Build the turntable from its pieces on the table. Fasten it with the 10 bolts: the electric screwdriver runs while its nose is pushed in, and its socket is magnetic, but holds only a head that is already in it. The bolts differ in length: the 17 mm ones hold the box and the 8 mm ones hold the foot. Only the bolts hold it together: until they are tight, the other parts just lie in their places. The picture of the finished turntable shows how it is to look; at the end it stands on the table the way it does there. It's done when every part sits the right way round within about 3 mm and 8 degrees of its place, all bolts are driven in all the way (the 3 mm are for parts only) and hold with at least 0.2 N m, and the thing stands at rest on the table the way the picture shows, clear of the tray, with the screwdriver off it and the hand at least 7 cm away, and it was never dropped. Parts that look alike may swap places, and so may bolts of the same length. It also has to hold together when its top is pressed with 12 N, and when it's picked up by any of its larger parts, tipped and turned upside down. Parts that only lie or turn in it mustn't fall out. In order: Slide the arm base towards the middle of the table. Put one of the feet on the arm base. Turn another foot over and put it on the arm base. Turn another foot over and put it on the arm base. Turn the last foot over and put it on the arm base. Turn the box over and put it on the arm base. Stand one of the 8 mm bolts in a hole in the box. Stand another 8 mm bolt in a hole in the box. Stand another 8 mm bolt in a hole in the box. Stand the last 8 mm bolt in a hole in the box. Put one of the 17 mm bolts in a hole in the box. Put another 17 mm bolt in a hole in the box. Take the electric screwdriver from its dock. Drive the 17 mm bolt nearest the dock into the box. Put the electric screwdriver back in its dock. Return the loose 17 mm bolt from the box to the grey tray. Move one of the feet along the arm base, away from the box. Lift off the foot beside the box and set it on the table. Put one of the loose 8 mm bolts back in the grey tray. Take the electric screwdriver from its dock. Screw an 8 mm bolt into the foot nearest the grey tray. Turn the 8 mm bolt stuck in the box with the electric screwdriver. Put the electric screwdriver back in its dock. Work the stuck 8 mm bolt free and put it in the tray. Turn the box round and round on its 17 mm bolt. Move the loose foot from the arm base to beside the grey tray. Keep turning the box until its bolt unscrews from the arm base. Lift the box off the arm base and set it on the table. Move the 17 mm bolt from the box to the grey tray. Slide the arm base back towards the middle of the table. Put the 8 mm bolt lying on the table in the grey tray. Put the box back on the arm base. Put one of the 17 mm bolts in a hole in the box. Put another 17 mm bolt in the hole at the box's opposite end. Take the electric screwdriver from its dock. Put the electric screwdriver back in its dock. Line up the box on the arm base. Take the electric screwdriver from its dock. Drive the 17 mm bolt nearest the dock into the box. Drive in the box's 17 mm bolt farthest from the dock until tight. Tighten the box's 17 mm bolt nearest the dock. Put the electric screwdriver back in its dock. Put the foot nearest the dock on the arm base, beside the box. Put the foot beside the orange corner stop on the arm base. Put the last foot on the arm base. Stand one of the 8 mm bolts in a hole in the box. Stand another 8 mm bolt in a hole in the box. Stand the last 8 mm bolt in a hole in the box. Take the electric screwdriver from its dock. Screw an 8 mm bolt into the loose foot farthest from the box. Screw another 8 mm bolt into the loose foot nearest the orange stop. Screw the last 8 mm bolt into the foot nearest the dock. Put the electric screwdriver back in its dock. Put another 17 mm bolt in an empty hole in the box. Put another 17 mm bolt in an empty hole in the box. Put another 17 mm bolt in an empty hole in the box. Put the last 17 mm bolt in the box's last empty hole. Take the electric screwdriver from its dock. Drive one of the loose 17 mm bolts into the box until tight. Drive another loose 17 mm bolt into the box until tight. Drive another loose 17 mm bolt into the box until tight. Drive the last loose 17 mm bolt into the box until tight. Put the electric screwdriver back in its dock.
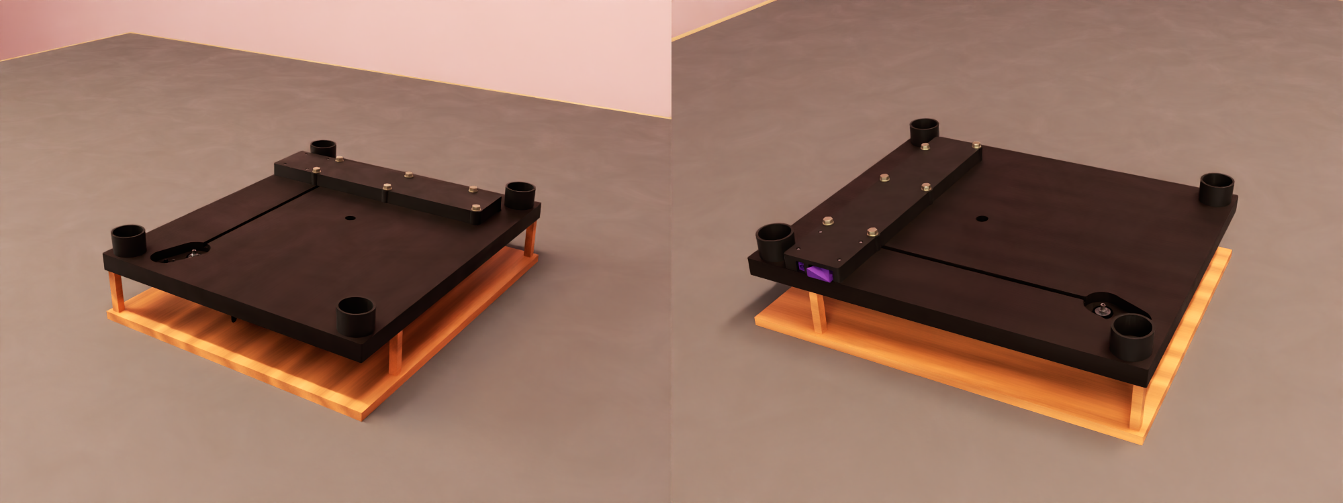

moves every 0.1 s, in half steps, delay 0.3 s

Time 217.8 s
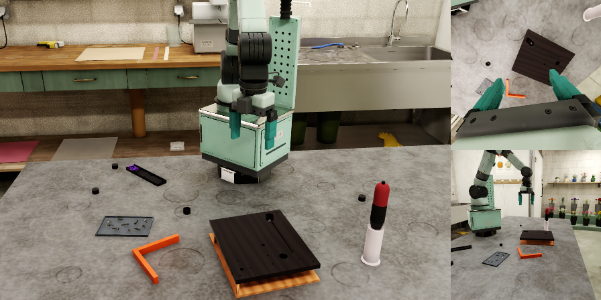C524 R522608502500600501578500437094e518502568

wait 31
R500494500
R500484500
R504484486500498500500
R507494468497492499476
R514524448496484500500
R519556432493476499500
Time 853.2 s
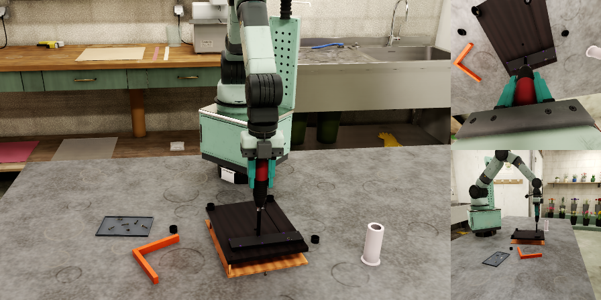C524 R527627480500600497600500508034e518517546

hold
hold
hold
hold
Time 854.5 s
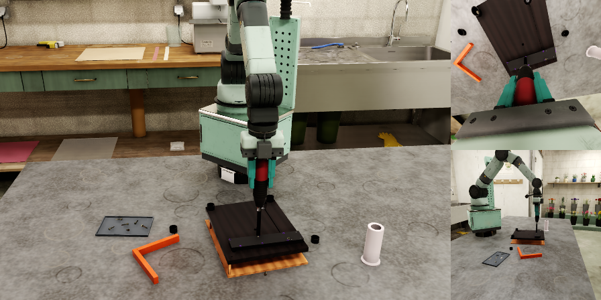C524 R527627480500600497600500508034e518518546

hold
hold
hold
hold
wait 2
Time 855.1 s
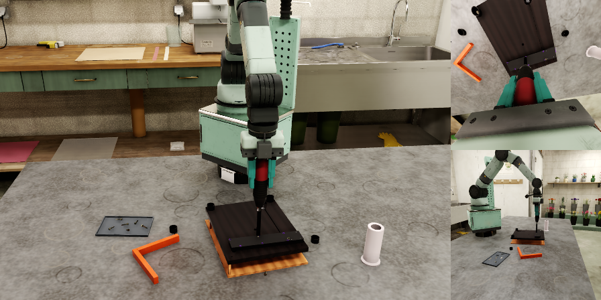C524 R527627480500600497600500508034e518517546

hold
hold
R500500500
hold
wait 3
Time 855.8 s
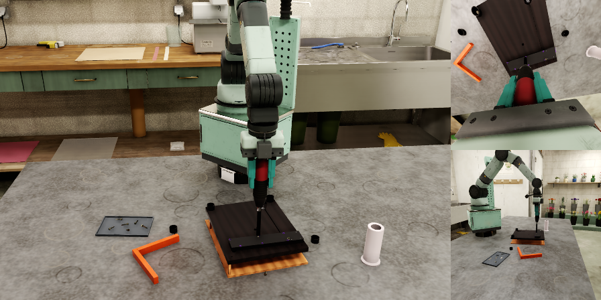C524 R527627480500600497600500508034e518518546

hold
hold
hold
hold
hold
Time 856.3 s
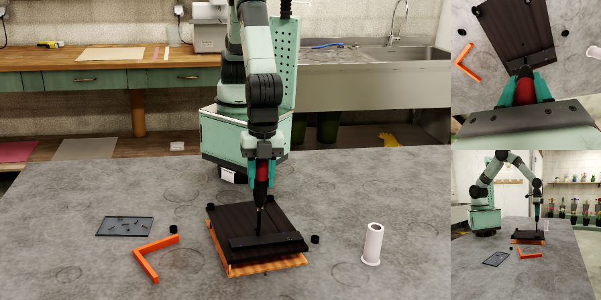C524 R527627480500600497600500508034e518518546

hold
hold
hold
hold
hold
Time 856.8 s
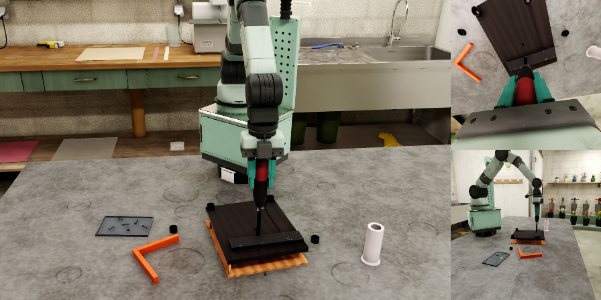C524 R527628480500600497600500508034e518518546

hold
hold
hold
hold
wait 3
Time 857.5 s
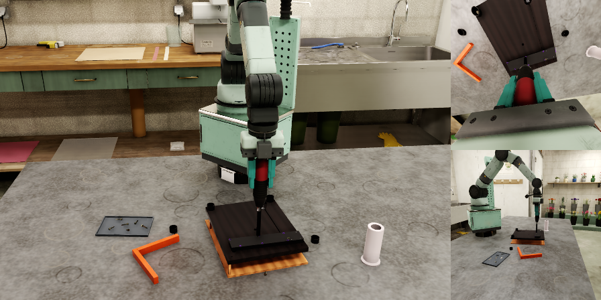C524 R527628480500600497600500508034e518517546

hold
hold
R500500500
hold
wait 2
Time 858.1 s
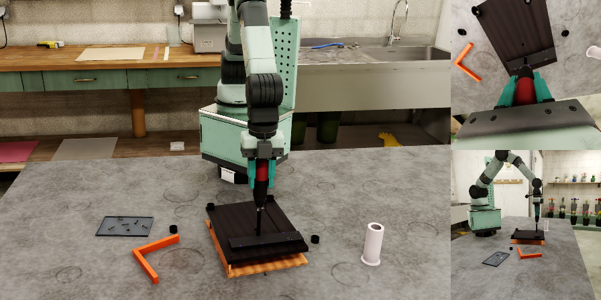C524 R527628480500600497600500508034e518517546

hold
hold
hold
hold
hold
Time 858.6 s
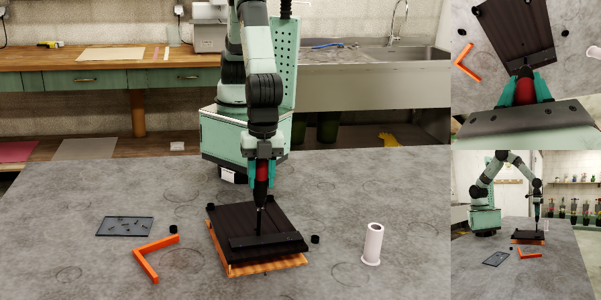C524 R527628480500600497600500508034e518518546

hold
hold
hold
hold
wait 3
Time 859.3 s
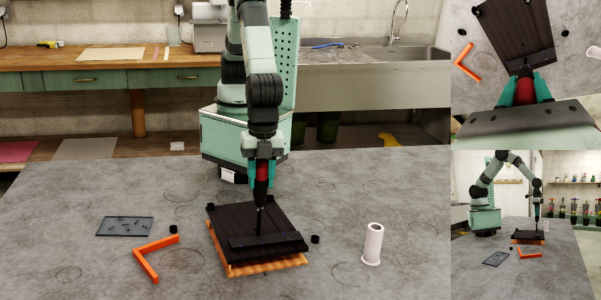C524 R527628480500600497600500508034e518517546

hold
hold
hold
hold
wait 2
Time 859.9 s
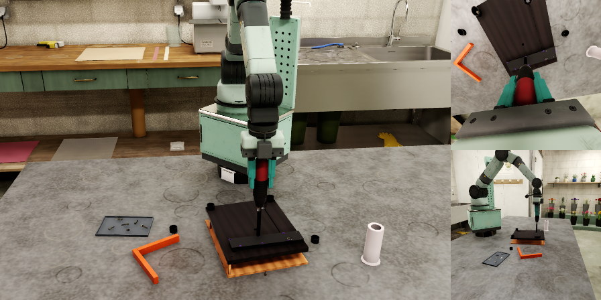C524 R527628480500600497600500508034e518518546

hold
hold
hold
hold
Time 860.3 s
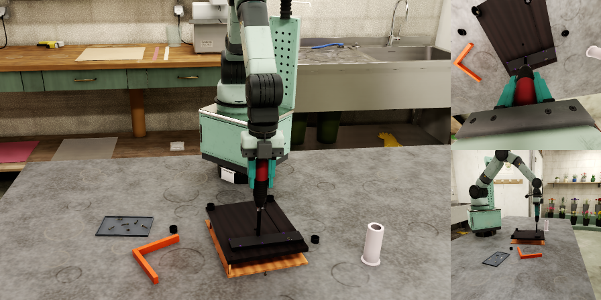C524 R527628480500600497600500508034e518518546

hold
R501506502
R501510502
R501510502
hold
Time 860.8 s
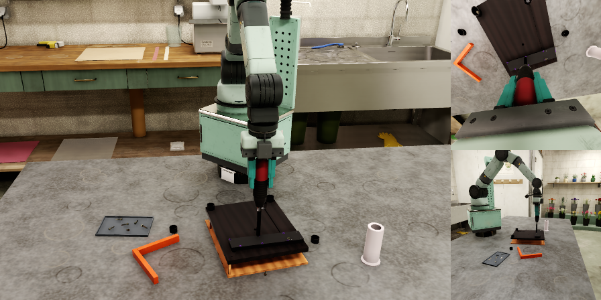C524 R527628480500600497600500508034e518518545

R501504502
R501500502
R501502502502502499500
hold
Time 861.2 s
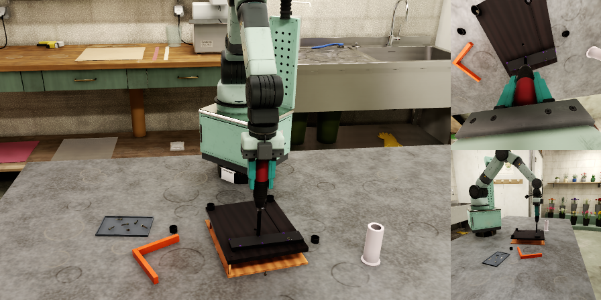C524 R527628481500600496600500509034e518518545

R501504502
hold
hold
hold
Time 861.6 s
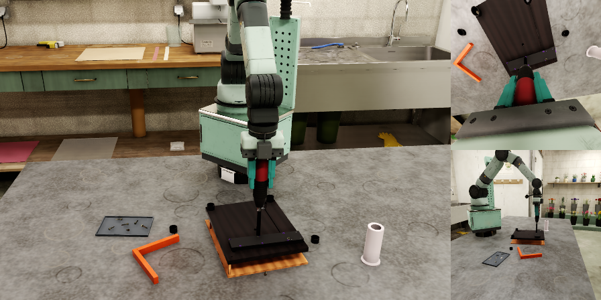C524 R527628481500600497600500508034e518518545

hold
hold
hold
hold
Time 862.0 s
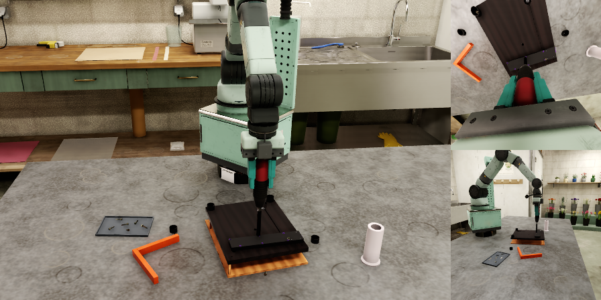C524 R527628481500600497600500508034e518518546

hold
hold
hold
hold
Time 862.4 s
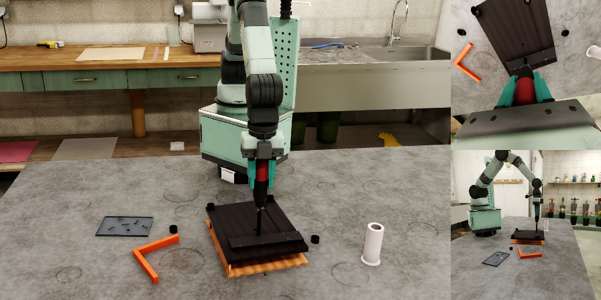C524 R527628481500600497600500508034e518518546

hold
hold
hold
hold
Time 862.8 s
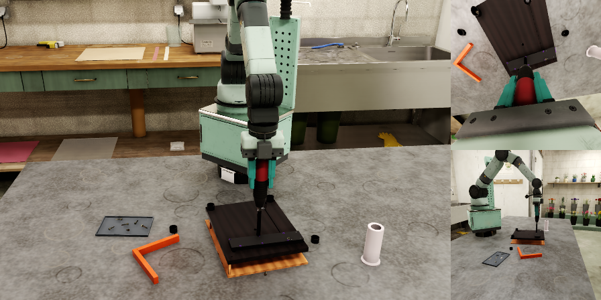C524 R527628481500600497600500508034e518518546

hold
hold
hold
hold
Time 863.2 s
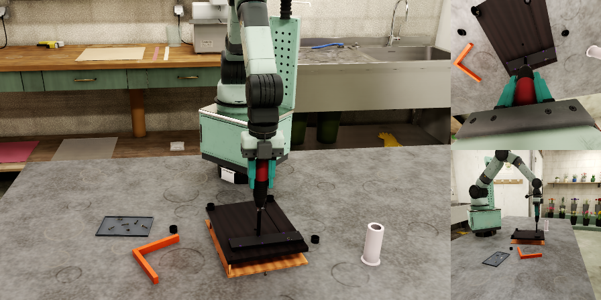C524 R527628481500600497600500508034e518518546

hold
hold
hold
hold
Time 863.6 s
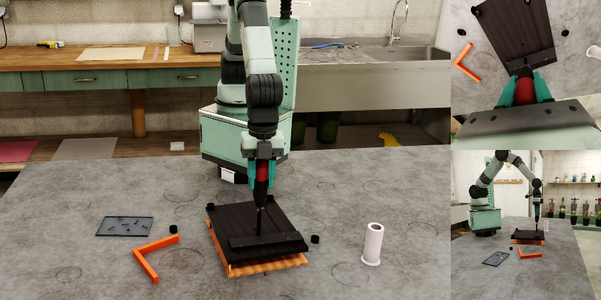C524 R527628481500600497600500508034e518518546

hold
hold
hold
hold
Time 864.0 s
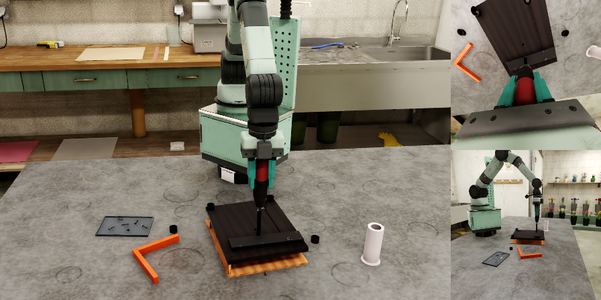C524 R527628481500600497600500508034e518518546

hold
hold
hold
hold
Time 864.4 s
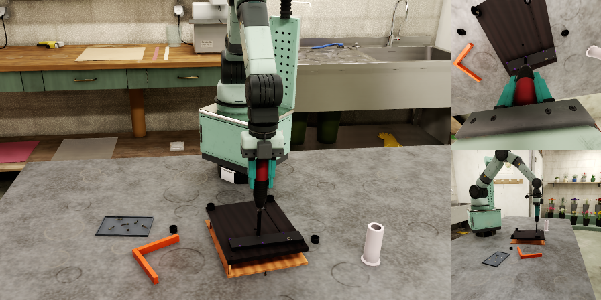C524 R527628481500600497600500508034e518518546

hold
hold
hold
hold
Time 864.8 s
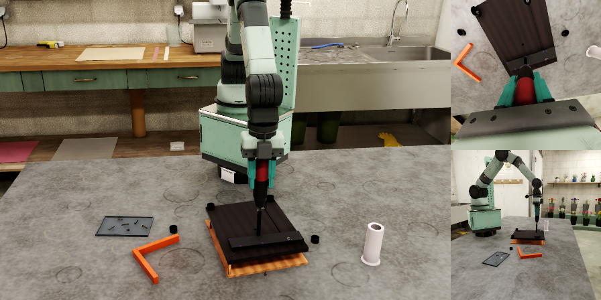C524 R527628481500600496600500508034e518518546

hold
hold
hold
hold
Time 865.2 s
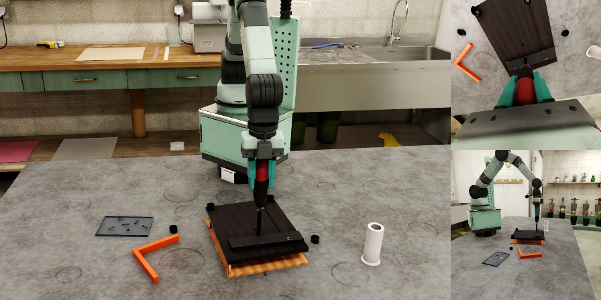C524 R527628481500600497600500507034e518518546

hold
hold
hold
hold
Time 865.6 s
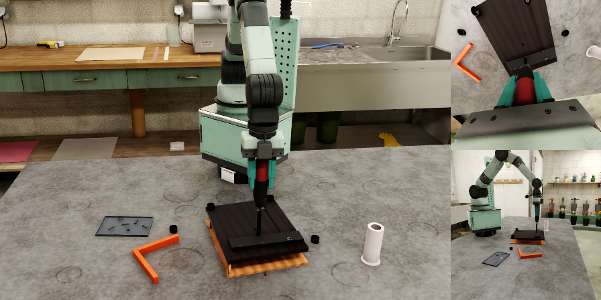C524 R527628481500600497600500508034e518518546

hold
hold
hold
hold
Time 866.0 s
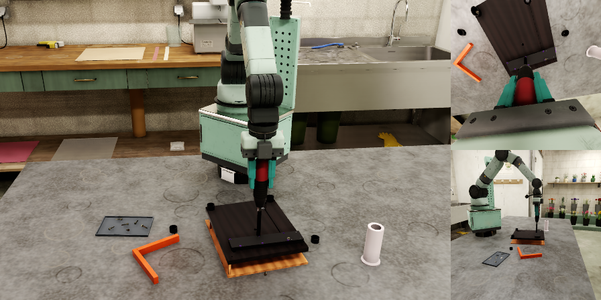C524 R527628481500600497600500508034e518518546

hold
hold
hold
hold
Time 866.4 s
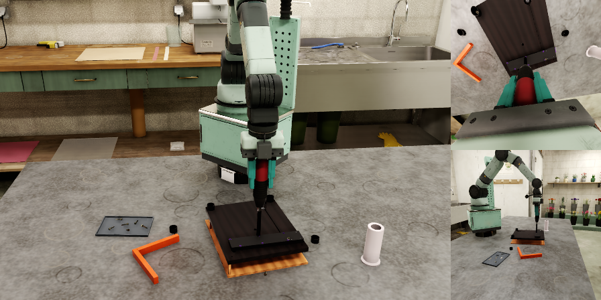C524 R527628481500600497600500508034e518518546

hold
hold
hold
hold
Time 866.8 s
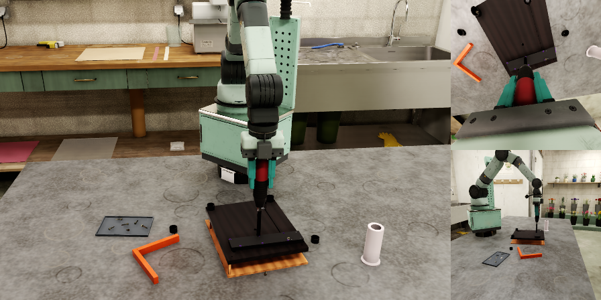C524 R527628481500600497600500508034e518518546

hold
hold
hold
hold
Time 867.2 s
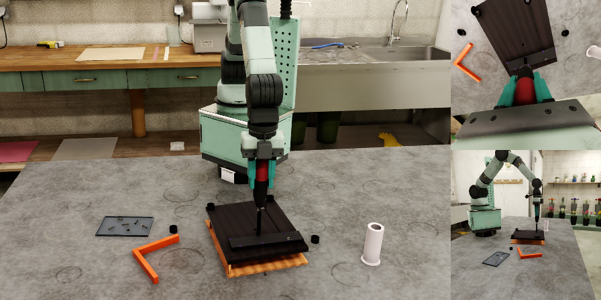C524 R527628481500600497600500508034e518518546

hold
hold
hold
hold
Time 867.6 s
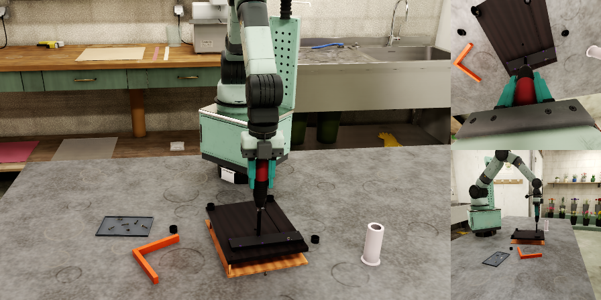C524 R527628481500600497600500508034e518518546

hold
hold
hold
hold
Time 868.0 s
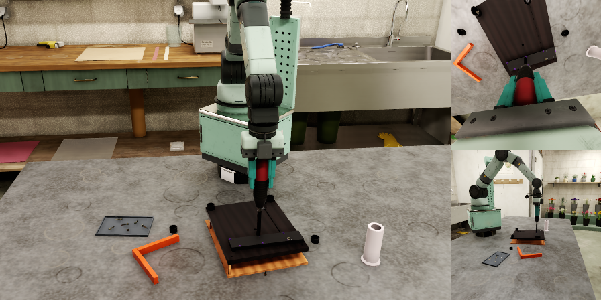C524 R527628481500600497600500508034e518518546

hold
hold
hold
hold
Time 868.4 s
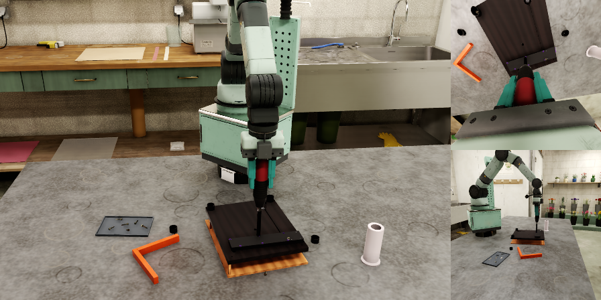C524 R527628481500600497600500508034e518518546

hold
hold
hold
hold
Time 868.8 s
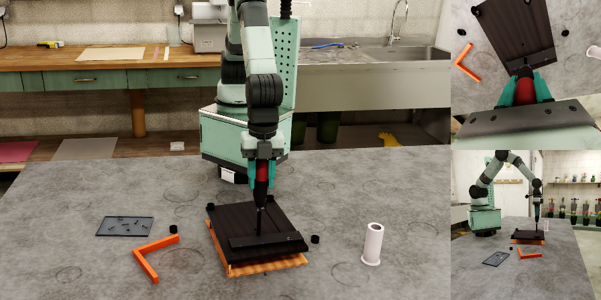C524 R527628481500600497600500508034e518518546

hold
hold
hold
hold
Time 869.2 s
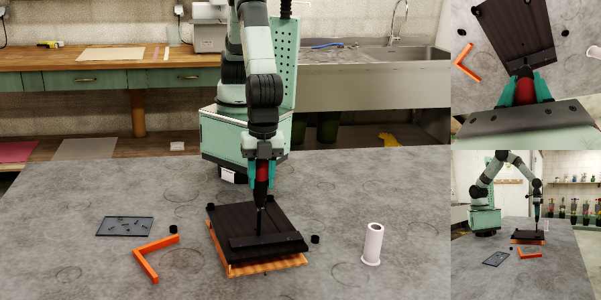C524 R527628481500600497600500508034e518518546

hold
hold
hold
hold
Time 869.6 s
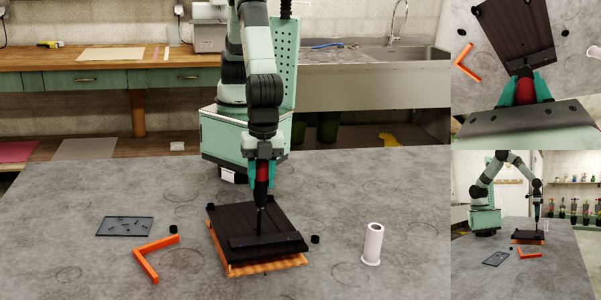C524 R527628481500600497600500508034e518518546

R500500500
R499498498
hold
hold
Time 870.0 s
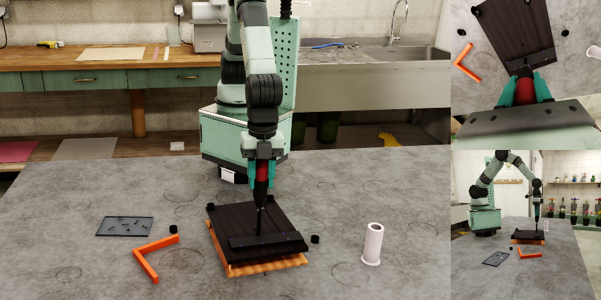C524 R527628481500600497600500508034e518518546

hold
hold
hold
hold
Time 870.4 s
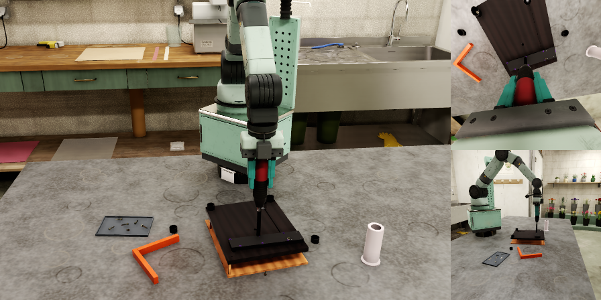C524 R526628480500600497600500508034e518518545

hold
hold
hold
hold
